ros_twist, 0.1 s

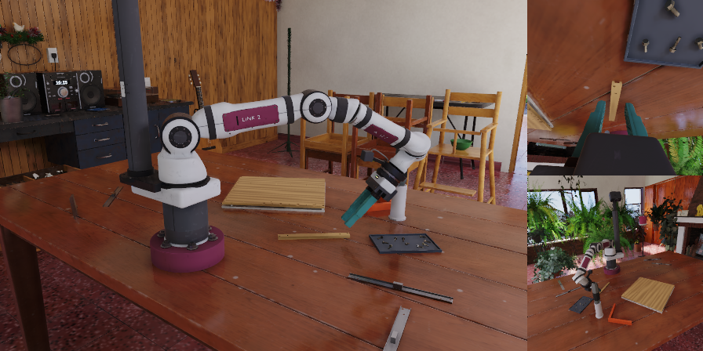R 319 -246 48, -43 48 -76, -76 -65 1, 28. Camera -596 -710 457, 75 60 -28, 63 -78 -1

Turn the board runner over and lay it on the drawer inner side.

twist: {linear: {x: -0.004, y: -0.004, z: -0.071}, angular: {x: 0.00, y: 0.00, z: 0.00}}
gripper: {position: 0.028}
